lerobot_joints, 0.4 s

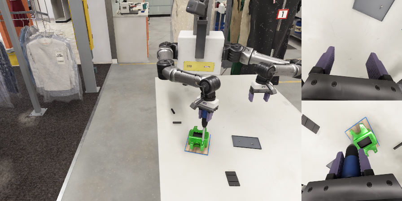R joints 91 -3 -84 49 83 -95 81, 647 45 233, 5 -3 -100, -49 -87 0, 31. L joints 69 71 -60 126 90 -102 64, 401 341 222, 0 0 -100, 17 -98 0, 74. Torso joints 267. Base. Camera 1611 -19 878, -84 -18 -50, -20 98 -3
{"right_j1.pos": 91.2, "right_j2.pos": -2.9, "right_j3.pos": -83.6, "right_j4.pos": 48.8, "right_j5.pos": 83.3, "right_j6.pos": -94.9, "right_j7.pos": 80.6, "right_grip.pos": 33, "left_j1.pos": 68.7, "left_j2.pos": 70.6, "left_j3.pos": -59.6, "left_j4.pos": 126.0, "left_j5.pos": 90.5, "left_j6.pos": -102.2, "left_j7.pos": 63.5, "left_grip.pos": 78, "t1.pos": 266.8, "forward.pos": 0.0, "left.pos": 0.0, "turn_left.pos": 0.0}

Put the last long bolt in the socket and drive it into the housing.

{"right_j1.pos": 90.4, "right_j2.pos": -2.5, "right_j3.pos": -83.8, "right_j4.pos": 49.9, "right_j5.pos": 82.8, "right_j6.pos": -94.4, "right_j7.pos": 81.2, "right_grip.pos": 0, "left_j1.pos": 68.7, "left_j2.pos": 70.6, "left_j3.pos": -59.6, "left_j4.pos": 125.9, "left_j5.pos": 90.5, "left_j6.pos": -102.2, "left_j7.pos": 63.5, "left_grip.pos": 78, "t1.pos": 266.9, "forward.pos": 0.0, "left.pos": 0.0, "turn_left.pos": 0.0}
